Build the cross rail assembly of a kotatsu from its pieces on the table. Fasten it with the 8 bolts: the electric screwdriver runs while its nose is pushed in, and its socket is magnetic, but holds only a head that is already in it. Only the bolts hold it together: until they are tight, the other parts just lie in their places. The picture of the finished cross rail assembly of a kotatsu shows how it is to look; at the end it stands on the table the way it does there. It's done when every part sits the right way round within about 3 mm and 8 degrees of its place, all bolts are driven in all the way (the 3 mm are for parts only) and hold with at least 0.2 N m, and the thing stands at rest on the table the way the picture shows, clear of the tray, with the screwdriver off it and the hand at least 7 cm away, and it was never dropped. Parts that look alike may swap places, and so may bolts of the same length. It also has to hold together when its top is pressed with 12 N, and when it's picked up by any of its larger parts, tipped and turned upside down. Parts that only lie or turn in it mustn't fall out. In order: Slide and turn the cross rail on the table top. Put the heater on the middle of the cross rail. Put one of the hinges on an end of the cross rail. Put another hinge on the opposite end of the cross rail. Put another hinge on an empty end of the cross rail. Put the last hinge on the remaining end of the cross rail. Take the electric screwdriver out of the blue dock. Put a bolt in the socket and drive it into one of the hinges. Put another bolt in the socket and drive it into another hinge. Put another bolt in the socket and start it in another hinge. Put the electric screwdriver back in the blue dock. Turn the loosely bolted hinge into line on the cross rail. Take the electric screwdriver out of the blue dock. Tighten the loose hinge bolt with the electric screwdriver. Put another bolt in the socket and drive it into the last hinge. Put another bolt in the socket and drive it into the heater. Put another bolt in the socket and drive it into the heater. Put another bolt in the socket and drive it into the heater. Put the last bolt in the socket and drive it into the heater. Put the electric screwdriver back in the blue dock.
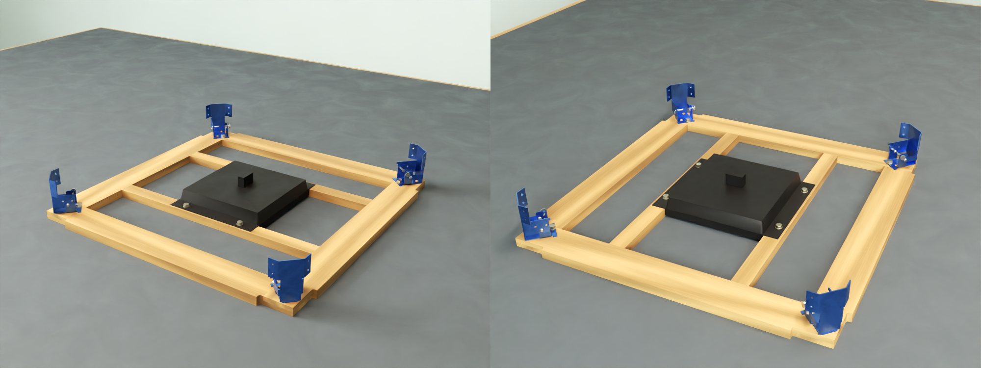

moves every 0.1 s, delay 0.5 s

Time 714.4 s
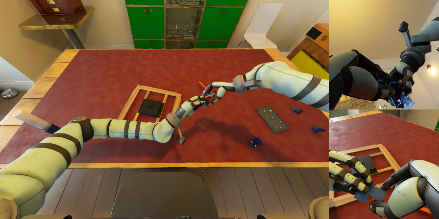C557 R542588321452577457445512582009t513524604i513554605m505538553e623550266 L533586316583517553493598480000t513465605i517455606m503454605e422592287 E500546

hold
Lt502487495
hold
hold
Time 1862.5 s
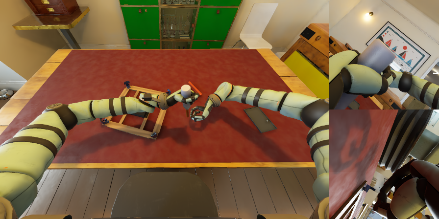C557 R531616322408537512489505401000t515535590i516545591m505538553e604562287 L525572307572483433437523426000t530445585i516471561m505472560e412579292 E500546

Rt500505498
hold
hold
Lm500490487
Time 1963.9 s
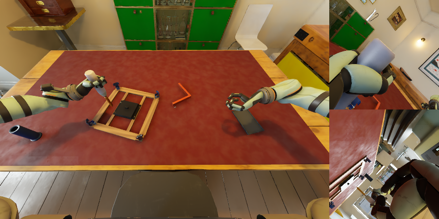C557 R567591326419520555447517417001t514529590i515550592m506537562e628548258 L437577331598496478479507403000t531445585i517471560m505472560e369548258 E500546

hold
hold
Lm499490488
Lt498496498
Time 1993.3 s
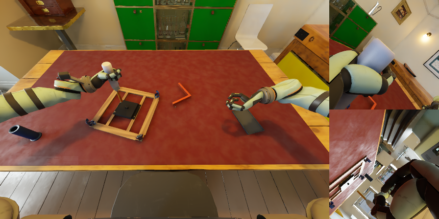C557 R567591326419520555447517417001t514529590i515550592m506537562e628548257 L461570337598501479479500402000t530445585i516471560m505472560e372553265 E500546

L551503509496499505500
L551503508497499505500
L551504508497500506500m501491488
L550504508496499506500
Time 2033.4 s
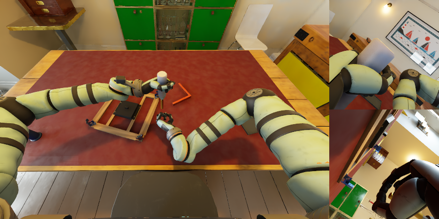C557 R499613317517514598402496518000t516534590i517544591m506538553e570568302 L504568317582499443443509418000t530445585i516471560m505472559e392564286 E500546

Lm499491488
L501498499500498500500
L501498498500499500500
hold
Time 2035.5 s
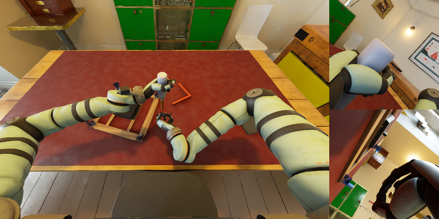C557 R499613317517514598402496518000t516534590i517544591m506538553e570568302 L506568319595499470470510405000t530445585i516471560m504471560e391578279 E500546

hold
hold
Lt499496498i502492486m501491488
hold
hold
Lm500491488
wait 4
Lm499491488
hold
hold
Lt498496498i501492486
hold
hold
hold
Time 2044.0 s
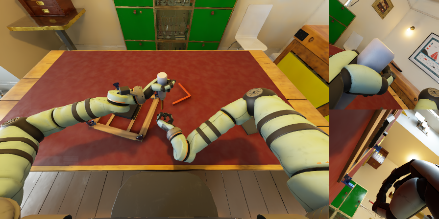C557 R499613318517514598402496518000t516534590i517544591m506538553e570568302 L506568320595499470470510405000t530445585i516471560m505471560e392578279 E500546

hold
hold
hold
hold
hold
hold
Li502492486
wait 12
Lm500491487
Lt499495497
hold
hold
hold
Lm500491488
Lt498496498
hold
hold
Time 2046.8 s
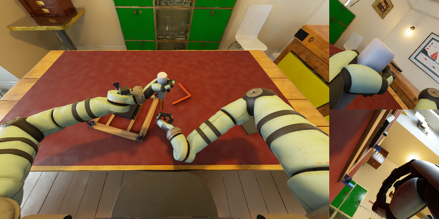C557 R499613318517514598402496518000t516534590i517544591m506538553e570568302 L506568320595499470470510405000t531445586i517471560m505472559e391578279 E500546

hold
hold
hold
Rt501504498
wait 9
Lt498497498
Ri500495497
hold
hold
hold
Ri500496498
hold
hold
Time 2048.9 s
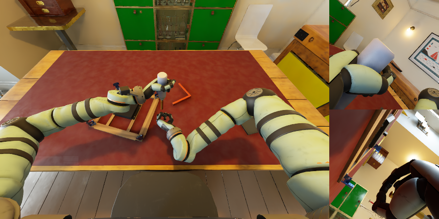C557 R499613318517514598402496518000t516534590i516544591m506538553e570568302 L506568320595499470470510405000t530445585i517471560m505472559e391578279 E500546

hold
R500498500 Lm499490489
R496498503
R492497505
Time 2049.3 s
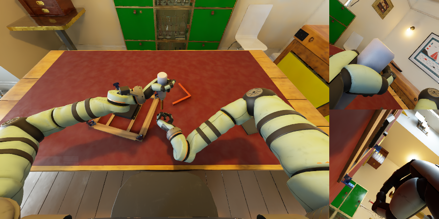C557 R499613318517514598402496518000t517534590i516544591m506538553e570568302 L506568320595499470470510405000t530445585i517471560m505472559e391578279 E500546

R489495506
R490495506t500505498
R495494503 Lm500491488
R499492500 Lt498496498
hold
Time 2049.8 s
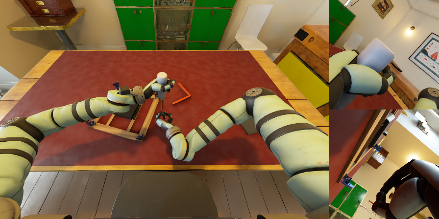C557 R497613319517514598402496518000t517534590i516544591m506538553e569568303 L506568320595499470470510405000t530445585i517471560m504471560e391578279 E500546

Rt500504498
hold
hold
hold
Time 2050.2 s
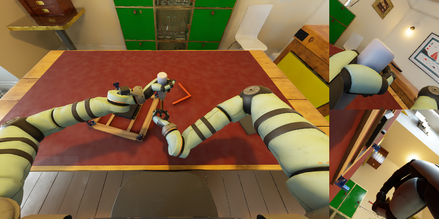C557 R494611321517514598402496518000t516534590i516544591m506538553e567566303 L506568319595499470470510405000t530445585i517471560m504471560e392578279 E500546

hold
hold
R501498498
hold
Lm501491488
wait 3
Rt499504498
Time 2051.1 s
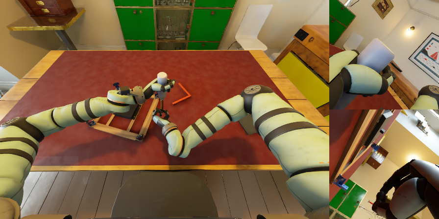C557 R495610321517514598402496518000t516534590i516544591m506538553e567566303 L506568320595499470470510405000t530445586i517471560m504471560e391578279 E500546

R501499500
Ri501495497
Lm499491488
hold
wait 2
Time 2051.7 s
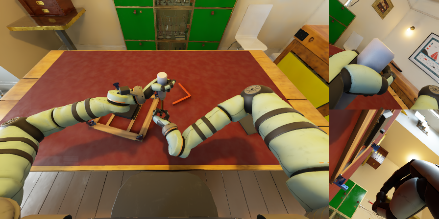C557 R495610321517514598402496518000t516534590i516544591m506538553e567566303 L506568320595499470470510405000t530445586i517471560m505471560e391578279 E500546

hold
R500497499
R500495498
Re498496502
R501498499
R501499499
R500501499
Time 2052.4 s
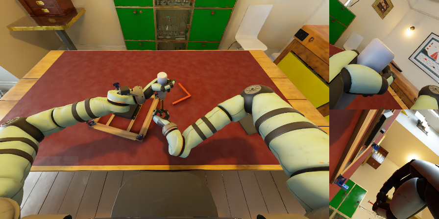C557 R495610321517514598402496518000t516534590i516544591m506538553e567566303 L506568320595499470470510405000t530445586i517471560m504471560e391578279 E500546

R500502499
R501502499
R501502499
Li501492485
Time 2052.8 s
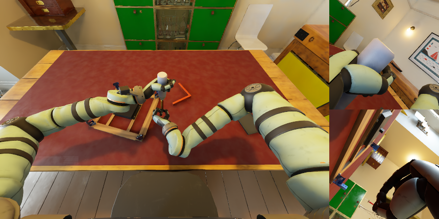C557 R495610321517514598402496518000t516534590i516544591m506538553e567565304 L506568319595499470470510405000t530445586i517471560m504471560e391578279 E500546

hold
Rt500504498i500497499 Lm500491487
hold
hold
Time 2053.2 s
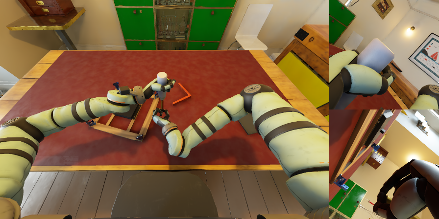C557 R495611321517514598402496518000t515534590i516545591m506538553e567566304 L506568319595499470470510405000t530445586i517471560m504471560e392578279 E500546

R501501498i501496498
R501498499t501505497
Lm501491488
R500498499 Li502492486
R500499499
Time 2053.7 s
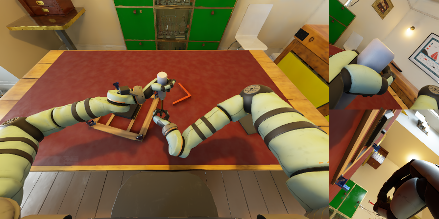C557 R495611321517514598402496518000t515535590i516543591m506538553e567566304 L506568319595499470470510405000t530445586i516471560m504472559e391578279 E500546

hold
Lm500491488
R501499498
R502501498 Lt498496497
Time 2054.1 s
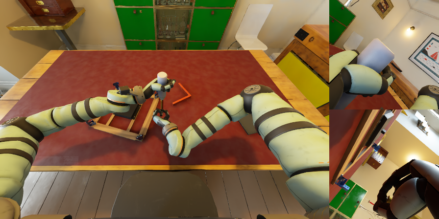C557 R495611321517514598402496518000t515535590i517543591m506538553e567566303 L506568319595499470470510405000t530445586i516471560m505472559e391578279 E500546

R504503495
R508504490
R511504486
R511504485 Lm499491488
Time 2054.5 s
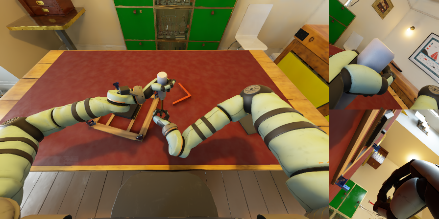C557 R495611321517514598402496518000t515535590i517543591m506538553e567566303 L506568319595499470470510405000t530445586i516471560m505472559e391578279 E500546

R509503487
R507502490e503502498
R505500493
Lt498497499
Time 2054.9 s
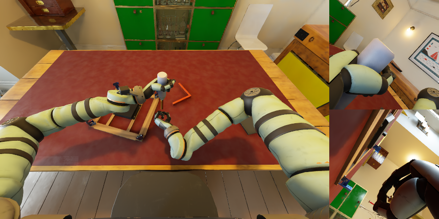C557 R498613318517514598402496518000t515535590i517543591m506538553e570569302 L506568319595499470470510405000t530445585i516471560m505472559e391578279 E500546

hold
hold
hold
hold
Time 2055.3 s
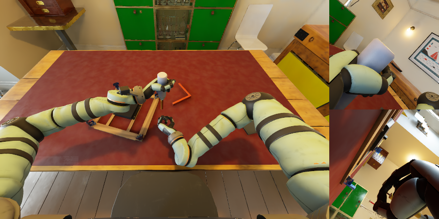C557 R501615313517514598402496518000t515535590i517543591m506538553e571571301 L506568320595499470470510405000t530445585i516471560m504472559e391578279 E500546

hold
Lt499496498
Lm500490489
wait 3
Lm501491488
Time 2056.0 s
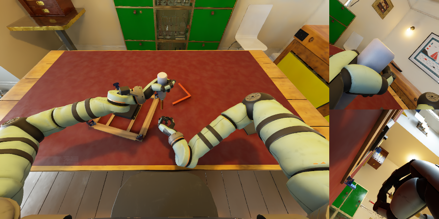C557 R501615314517514598402496518000t515535590i517543591m506538553e572572301 L506568320595499470470510405000t530445586i516471560m504472559e391578279 E500546

hold
hold
Lt498496497m500491488
hold
Li502492486
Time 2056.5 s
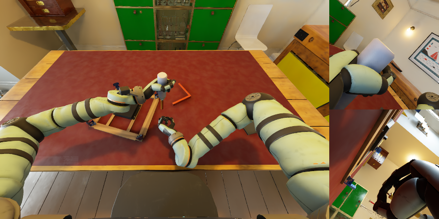C557 R501615314517514598402496518000t515535590i517543591m506538553e572572301 L506568320595499470470510405000t530445586i516471560m504471560e391578279 E500546

hold
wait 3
Lm499491488
hold
hold
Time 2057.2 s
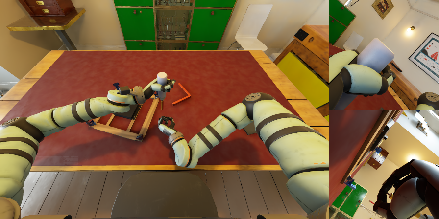C557 R501615314517514598402496518000t515535590i517543591m506538553e572572301 L506568320595499470470510405000t530445585i517471560m505471560e391578279 E500546

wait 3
Lm500491488
R500499498 L500497499
R499497493t500502498i500499499m500499502 L500492499
R500494490499500500500t499497500i499504501m500498506 L498489500
R507489494496502502500t500494500i499507501m500499506 L488492506500497500500
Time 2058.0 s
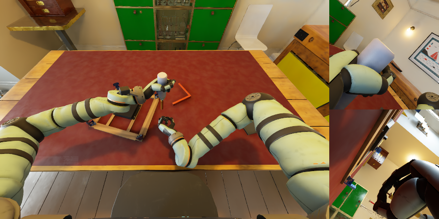C557 R501615314517514598402496518000t515535590i517543591m506538553e572572301 L506568320595499470470510405000t530445585i517471560m504471560e391578279 E500546

R514484499492504505500m500500505 L476498513499495500500
R520484502489505507500t500496501m499501505 L467504520499494500500
R524487504487507508500e527481498 L461507525499492499500
R526488505487507509500 L460510526499492499500
R526488505487507509500m500500501 L461512526499492500500
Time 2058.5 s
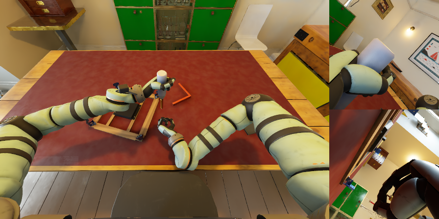C557 R501614311518516597402496518000t515534590i516544591m506536556e573572300 L505565320595499470471510405000t530445585i517471560m504471560e390576279 E500546

R525488505486507508500 L464513524499493500500
R525489505486507508500e527471490 L469516520499494499500
R526489505486507508500 L479522513499495500500
R526489505486507508500e523460487 L490525505
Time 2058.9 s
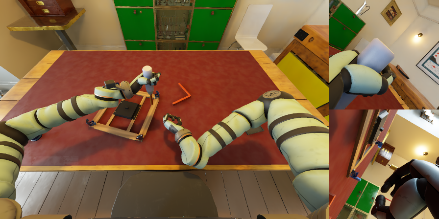C557 R511608313523535591405490528002t515529591i516550592m505537562e586564299 L489568330598497481481508402000t530445585i517471560m504471560e382575271 E500546

R526490506486507508500e508437493 L497521501500499500500m501491488
R526490506486507508500e504433490 L500514499
R527489506486508508500e514452479
R527489505485508508500 L501500498
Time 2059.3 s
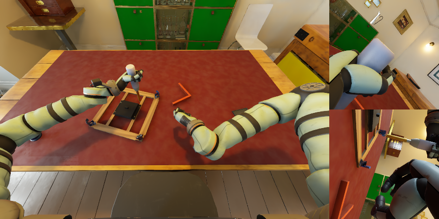C557 R522603315526557578410486541002t515529591i516550592m505537562e599552294 L473575341599496491491507401000t530445585i517471560m504471560e379577266 E500546

R527490505485507508500
R527489505486507508500
R526490506486507508500e515482471 Lm499491488
R525490506485507508500
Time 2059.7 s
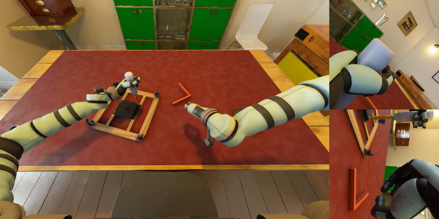C557 R533599318525575561416485553002t515529591i516550592m505537562e605528287 L471584341600495492492506400000t530445585i517471560m505471560e381581264 E500546

R526490505485507508500
R526489504486507508500e510492478
R526490505486507508500
R525490506486507508500e504494489
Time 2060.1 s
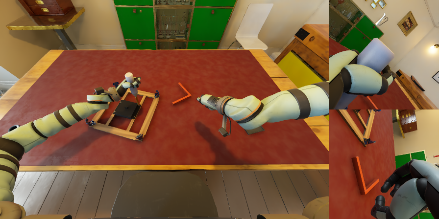C557 R545595321520589540425488565002t515529591i516550592m505537562e614519273 L471584341600496492492506400000t530445585i517471560m505471560e380581264 E500546

R520492505489505507500
R514494503493503505500
R507496500496502502500 Lm500491487
Li501492486
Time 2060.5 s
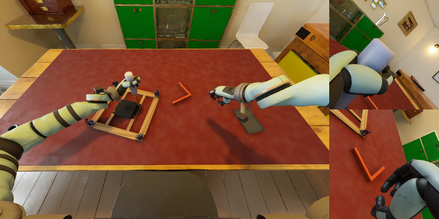C557 R556591323512598517433495574002t515529591i516550592m505537562e618514262 L471584341600496492492506400000t530445585i517471560m504471560e381581264 E500546

hold
hold
hold
hold
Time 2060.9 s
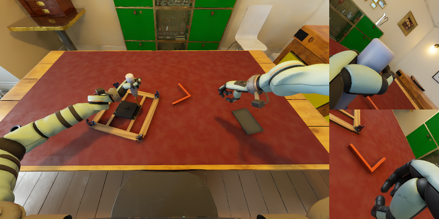C557 R564589326503600502439500579002t515529591i516550592m505537562e620515259 L471585342600496492492506400000t530445585i517471560m504471560e381581265 E500546

hold
hold
hold
Li502492486m501491488
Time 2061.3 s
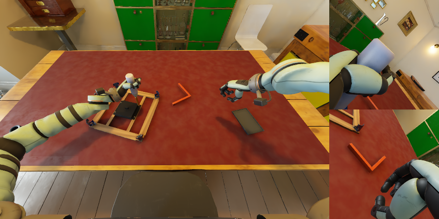C557 R564589326503600501439501579002t515529591i516550592m505537562e620515259 L471585342600496492492506400000t530445585i516471560m504472559e381581265 E500546

hold
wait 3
Lt498496499m500491488
hold
hold
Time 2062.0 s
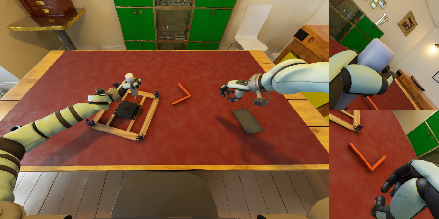C557 R564589326503600501439501579002t515529591i516550592m505537562e620515259 L471585342600496492492506400000t530445585i516471560m505472559e381581265 E500546

hold
Lt498496497
Lm499491488
hold
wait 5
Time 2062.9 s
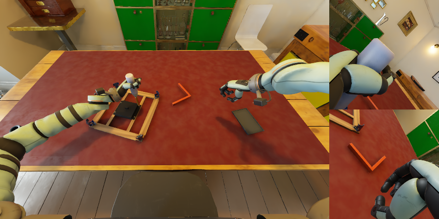C557 R564589326503600501439501579002t515529591i516550592m505537562e620515259 L471585342600496492492506400000t530445586i516471560m504472559e381581265 E500546

hold
hold
Lm501490489
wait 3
Lm500491488
hold
L500500500
L500505500
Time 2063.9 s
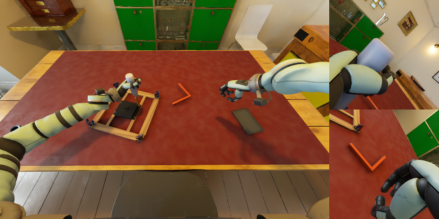C557 R564589326503600501439501579002t515529591i516550592m505537562e620515259 L471585342600496492492506400000t530445586i516471560m505471560e381581265 E500546

L500507500
L499506499
L499504499m499491488
L500502499
hold
L501500499
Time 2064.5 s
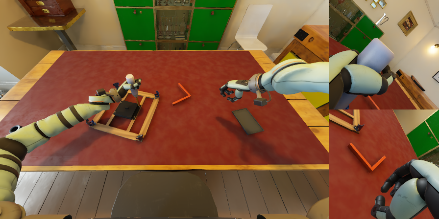C557 R564589326503600501439501579002t515529591i516550592m505537562e620515259 L471588342600496492492506400000t530445586i516471560m505471560e382583265 E500546

Lm500491488
hold
hold
hold
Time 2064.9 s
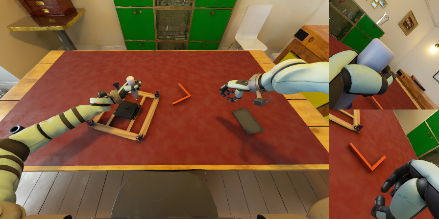C557 R564589326503600501439501579002t515529591i516550592m505537562e620515259 L471589342600496492492506400000t530445586i516471560m504471560e382583264 E500546

hold
hold
L500498499501500500500
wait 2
Lm501491488
hold
Lt499497498
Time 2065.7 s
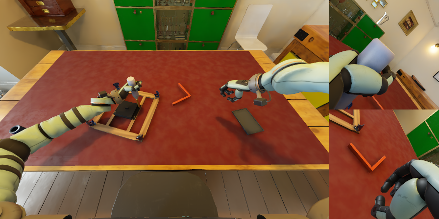C557 R564589326503600501439501579002t515529591i516550592m505537562e620515259 L471590342600495492492507401000t530445586i516471560m504472559e382584264 E500546

hold
hold
Lm500491488
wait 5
Lm499491488
hold
L500499499t498497498
L499501499
L499502499
L499502499
L499502499
Lm500491488
hold
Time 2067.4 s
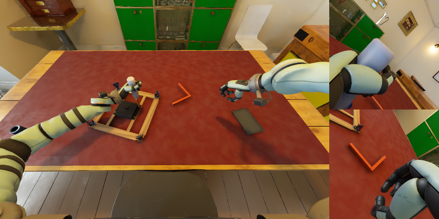C557 R564589326503600501439501579002t515529591i516550592m505537562e620515259 L471590342600495492492507401000t530445585i516471560m504472559e383584264 E500546

L499501499
hold
L499501500t498497499
hold
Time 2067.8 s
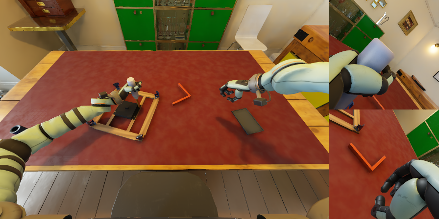C557 R564589327503600501439501579002t515529591i516550592m505537562e620515260 L471591343600496492492507401000t530445585i517471560m504472559e382584265 E500546

L499501500
L498502500
L498502499
hold
